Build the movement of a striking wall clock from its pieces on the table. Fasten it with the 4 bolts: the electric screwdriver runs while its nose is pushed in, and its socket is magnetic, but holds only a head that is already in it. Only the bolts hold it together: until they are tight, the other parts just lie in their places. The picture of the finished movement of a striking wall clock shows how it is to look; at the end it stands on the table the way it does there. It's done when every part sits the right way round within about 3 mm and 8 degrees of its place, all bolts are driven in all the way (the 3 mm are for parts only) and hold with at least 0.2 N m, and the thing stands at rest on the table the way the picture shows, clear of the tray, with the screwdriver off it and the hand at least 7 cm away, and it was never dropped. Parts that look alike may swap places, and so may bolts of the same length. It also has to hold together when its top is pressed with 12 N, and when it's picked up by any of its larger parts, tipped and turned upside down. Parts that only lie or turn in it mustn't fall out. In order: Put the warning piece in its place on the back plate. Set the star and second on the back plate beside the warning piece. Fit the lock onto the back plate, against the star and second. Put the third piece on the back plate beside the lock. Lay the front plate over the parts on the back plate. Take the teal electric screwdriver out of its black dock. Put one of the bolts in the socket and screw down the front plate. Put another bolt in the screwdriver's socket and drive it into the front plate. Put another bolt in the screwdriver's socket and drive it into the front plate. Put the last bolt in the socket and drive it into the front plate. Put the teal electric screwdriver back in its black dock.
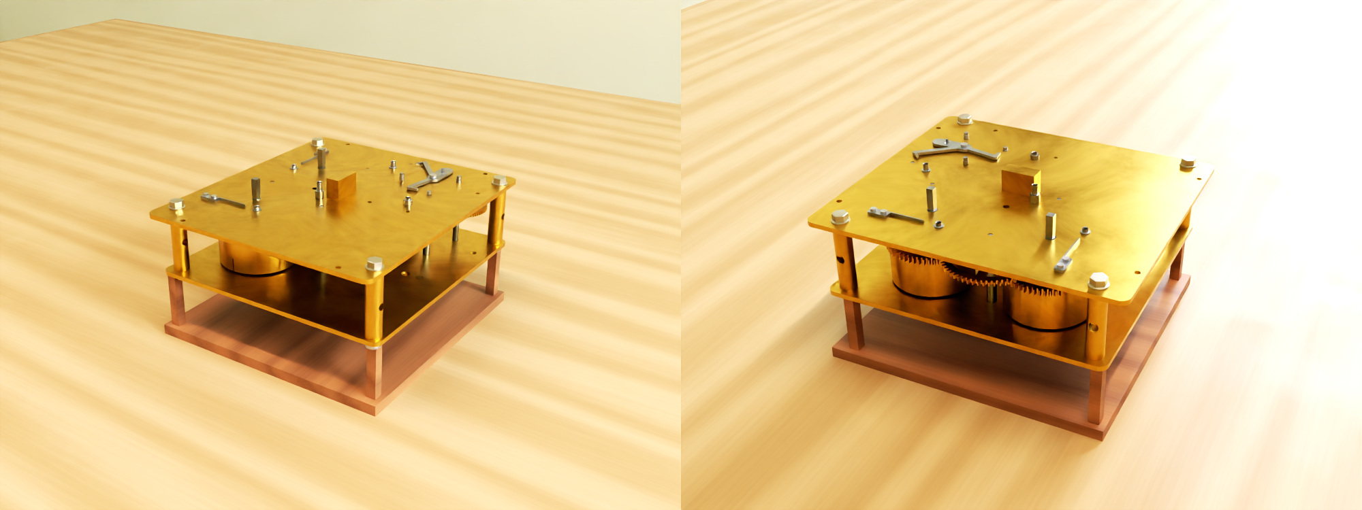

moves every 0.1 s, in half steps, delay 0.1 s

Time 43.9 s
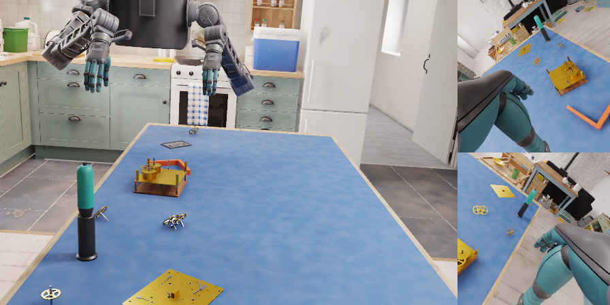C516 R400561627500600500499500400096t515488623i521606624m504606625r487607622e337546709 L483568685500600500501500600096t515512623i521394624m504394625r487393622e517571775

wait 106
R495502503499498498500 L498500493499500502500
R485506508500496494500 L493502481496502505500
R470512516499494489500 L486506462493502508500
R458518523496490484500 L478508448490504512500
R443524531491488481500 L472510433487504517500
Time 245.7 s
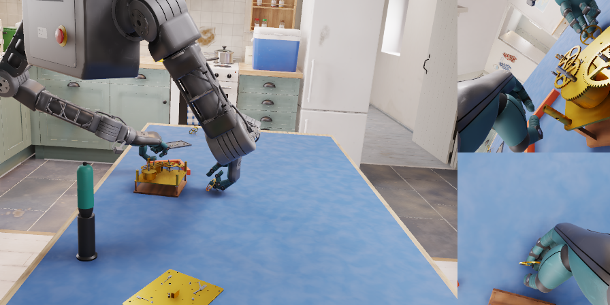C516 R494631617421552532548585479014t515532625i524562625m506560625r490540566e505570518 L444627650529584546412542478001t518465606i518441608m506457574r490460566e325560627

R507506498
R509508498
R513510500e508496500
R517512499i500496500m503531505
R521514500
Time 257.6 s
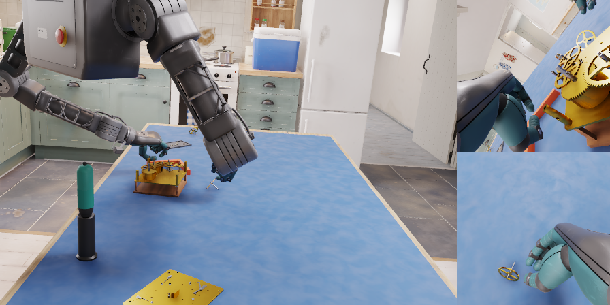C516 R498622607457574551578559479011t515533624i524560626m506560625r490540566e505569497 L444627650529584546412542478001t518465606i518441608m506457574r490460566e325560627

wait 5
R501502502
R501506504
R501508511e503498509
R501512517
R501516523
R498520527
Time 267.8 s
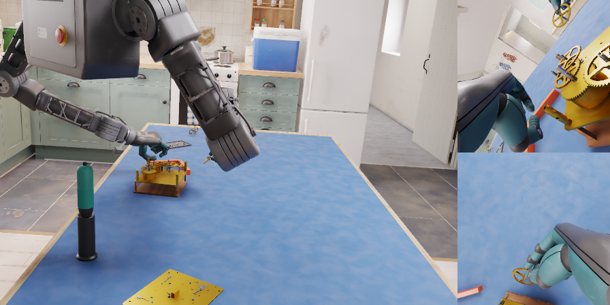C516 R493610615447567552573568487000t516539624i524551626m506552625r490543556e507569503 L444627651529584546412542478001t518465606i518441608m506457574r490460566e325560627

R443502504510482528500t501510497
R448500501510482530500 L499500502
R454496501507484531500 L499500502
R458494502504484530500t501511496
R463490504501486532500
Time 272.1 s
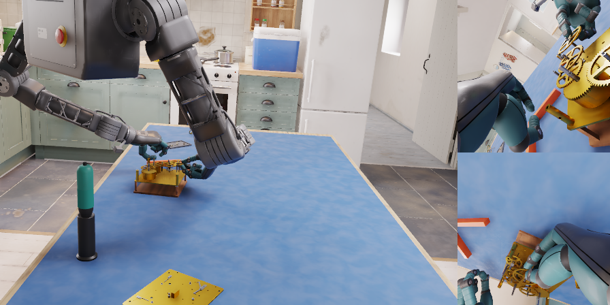C516 R471621621405506531504600493000t516539624i524551626m506552625r490543556e498574519 L444626651529584546412542478001t518465606i518441608m506457574r490460566e325559628

hold
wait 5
Rt501510497
hold
hold
R500502500t501511496
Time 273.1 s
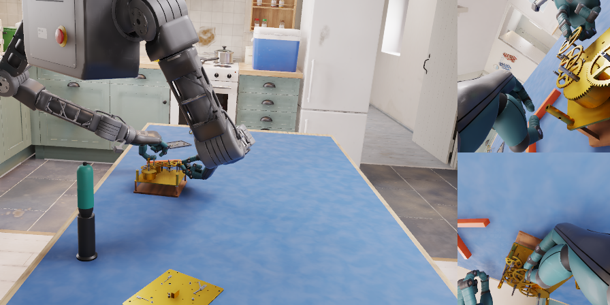C516 R471622621405506531504600493000t515539624i524551626m506552625r490543556e498574519 L444626651529584546412542478001t518465606i518441608m506457574r490460566e325559628

R499504502
R498504501
R498504501
R500506500
R500504500
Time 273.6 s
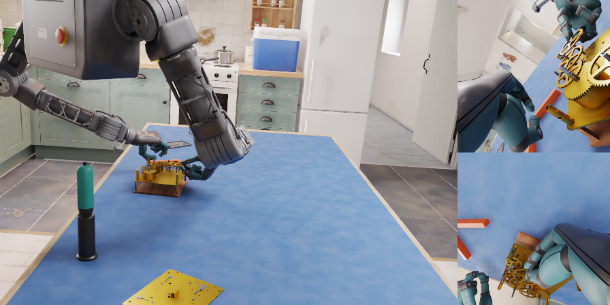C516 R470623621405506531504600493000t515539624i524551626m506552625r490543556e498574520 L444626651529584546412542478001t518465606i518441608m506457574r490460566e325559628

R500500500502500501500
hold
R500500500
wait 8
R498502501
hold
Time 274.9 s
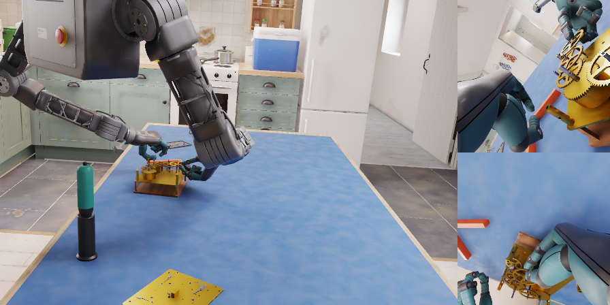C516 R470623621405506531504600494000t515539624i524551626m506552625r490543556e498574520 L444626651529584546412542478001t518465606i518441608m506457574r490460566e325559628

R498504499
hold
R500504500
hold
hold
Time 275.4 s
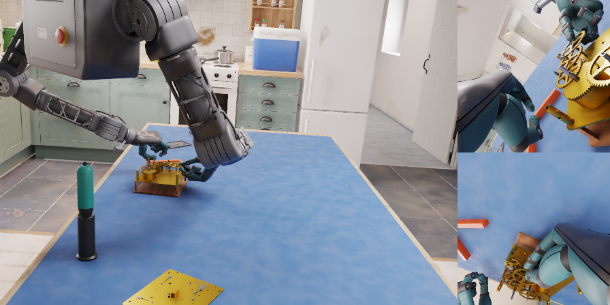C516 R470624621405506531504600494000t515539624i524551626m506552625r490543556e497574520 L444626651529584546412542478001t518465606i518441608m506457574r490460566e325559628

hold
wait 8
L500498500
L503492505496500499500
L505484512492498500500
L510474524485496500500
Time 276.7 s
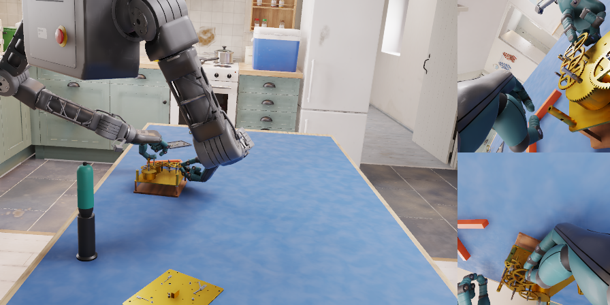C516 R470624621405506531504600494000t515539624i524551626m506552625r490543556e497574520 L444625651529585545412542477001t518465606i518441608m506457574r490460566e325559628

L516466532479496502500
L523460536472496502500
L527458535467494505500
L529466523464490508500
L529474507466488511500
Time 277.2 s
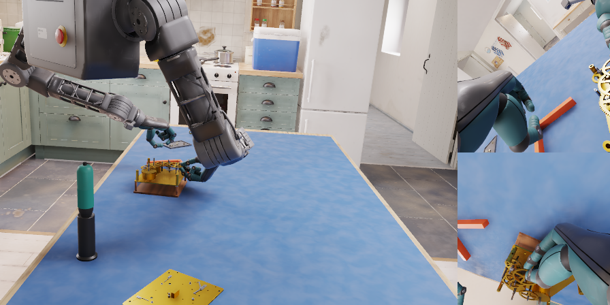C516 R470624621405506532504600494000t515539624i524551626m506552625r490543556e497574520 L449617659525593526413533464001t518465606i518441608m506457574r490460566e328553641

L530484484469486512500e539504530
L531490465473484513500
L534498443479480515500
L533506424483478516500
L531512411489478516500
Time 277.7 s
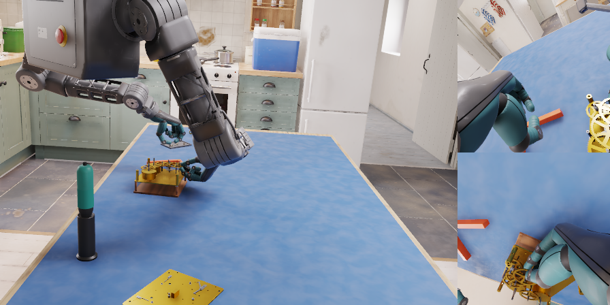C516 R470624622405506531504600494000t515539624i524551626m506552625r490543556e497574520 L457614650512599505417512445001t518465606i518441608m506457574r490460566e339557647

L526516406494478515500
L520518412498480512500e557556442
L515518423499484510500
L510514447500490508500
L508512465501494504500
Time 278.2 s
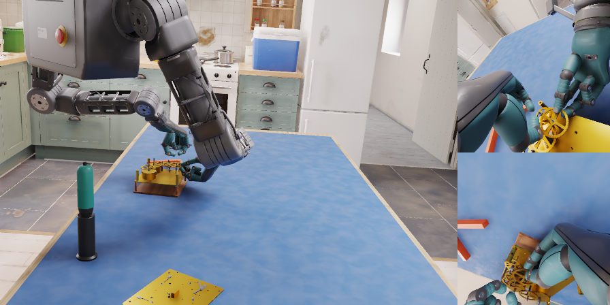C516 R470624621405506531504600494000t515539624i524551626m506552625r490543556e497574520 L462618628500600501427501431001t518465606i518441608m506457574r490460566e354573633

L503508482501496502500
hold
hold
hold
hold
hold
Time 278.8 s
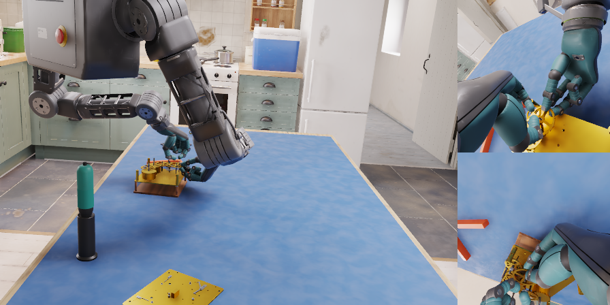C516 R470624621405506531504600494000t515539624i524551626m506552625r490543556e497574520 L463619624498600502429500430001t518465606i518441608m506457574r490460566e357575629

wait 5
L502502499
L502506499
L502510499
L502512499
L501512498
L501512498
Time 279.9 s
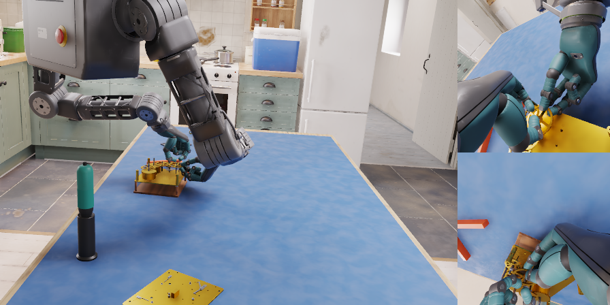C516 R470624621405506531504600494000t515539624i524551626m506552625r490543556e497574520 L463621624498600502429500430001t518465606i518441608m506457574r490460566e357576628

hold
Rt502510496 L500506500
hold
hold
Rt502510497
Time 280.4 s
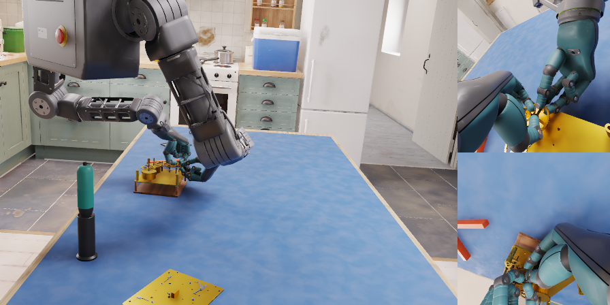C516 R470624621405506531504600494000t515539624i524551626m506552625r490543556e497574520 L463623624498600501429500430001t518465606i518441608m506457574r490460566e357576628

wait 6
Rm499496498
hold
L500498500
Rm500496498
Rt501510496
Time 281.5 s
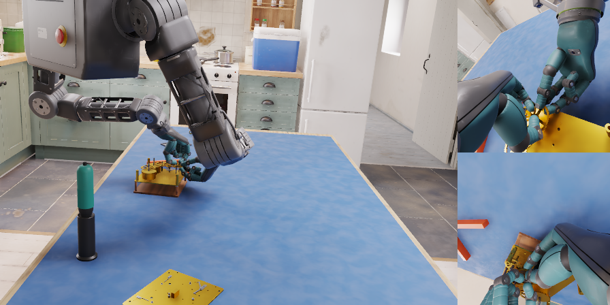C516 R470624621405506531504600494000t516539624i524551626m505552625r490543556e497574520 L463623624499600501429500430001t518465606i518441608m506457574r490460566e357576628

hold
hold
Rt501510497
Lt500495500i501505500
hold
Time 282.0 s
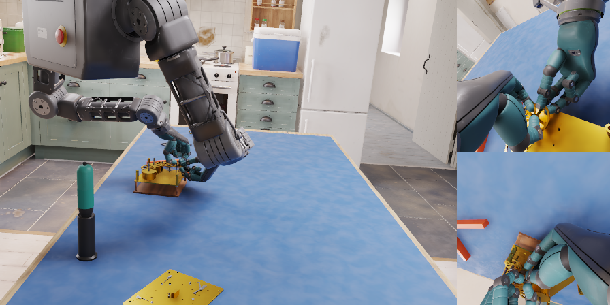C516 R470624621405506531504600494000t515539624i524551626m506552625r490543556e497574520 L463623624499600502429500430001t518465606i518441608m506457574r490460566e357576628

Lt500495500i501505500
Lt500501500i500505500
Lt500500499i500501499
Lt500498498i500502498m500500497r500500497
Lt500495498i500503498
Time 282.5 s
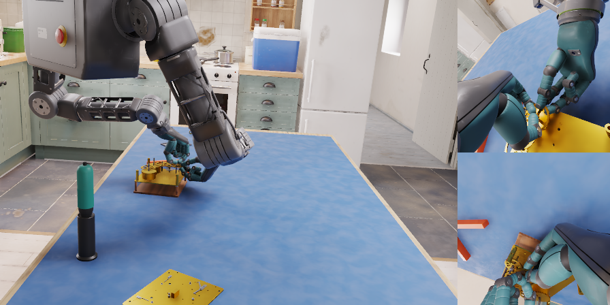C516 R470624621405506531504600494000t515539624i524551626m506552625r490543556e497574520 L463623624499600501429500430000t518462606i519447607m506457574r490460566e357576628

Lm500500497r500500497
Lm500500497r500500497
Lm500500497
Rt501507498i499496498m500497499 Li501503498m500500497r500500497
Rt500502500i500499500m500499500 Lm500500497r500499497
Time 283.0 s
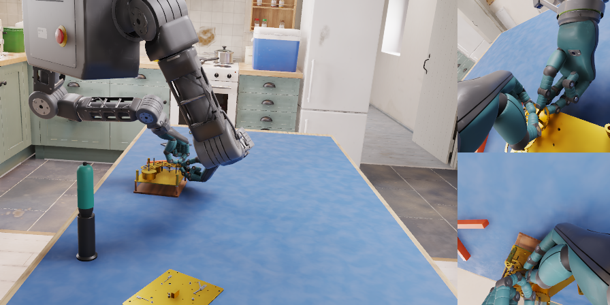C516 R470624621405506531504600494000t515539624i524551626m506552625r490543556e497574520 L463623624499600501429500430000t517461606i519447607m507457569r490460561e357576628

Rt500499500i500501500m500501500 Lm500500497
Rt500498500i500502500m500502500
Ri500503500 L500500500m500499498r500499499
Lt501496498
Ri501505501 Lr500499499
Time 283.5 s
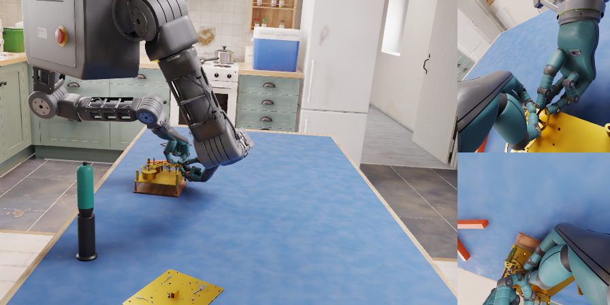C516 R470624621405506531504600494001t515537624i523551626m506554626r490543556e497574520 L463623624499600501429500430000t517461606i520447607m507456565r490458558e357576628

Ri501506501
Ri501506501
Ri501506500
Rt500499500i501503500
hold
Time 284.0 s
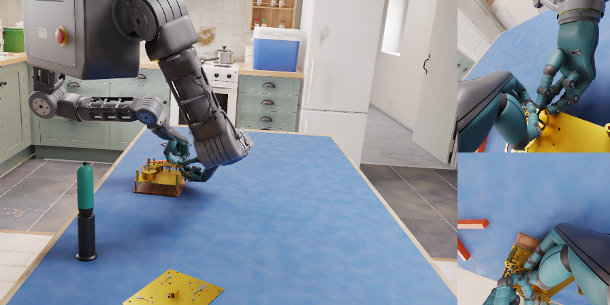C516 R470624621405506531504600494002t515537624i523553626m506554626r490543556e497574520 L463623624499600501429500430000t518461606i520447607m507456565r490458557e357576628

Ri500502500
Ri501503501
Ri501504501
R500498500499500496500i501505500
R500496500499500489500i500500499 L499502502498500499500
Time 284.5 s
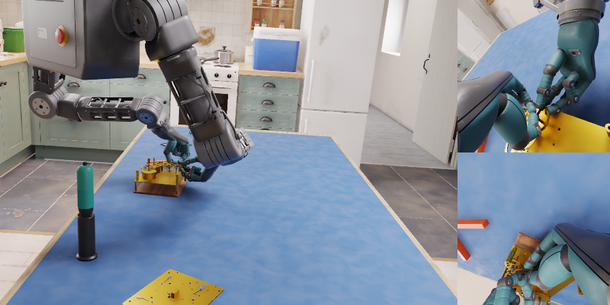C516 R470624621405506531504600494002t515537624i524554627m506554626r490543556e498574520 L463623624499600501429500430000t518461606i520447607m507456565r490458557e357576628

R500494500498500485500i500501500
R500494500499500483500i501503501 L498500499
R500494500499498481500t500502500i501504500
R501494498499498483500i501504500e516492496 L498500499499500498500
R500496500498500485500i500500499
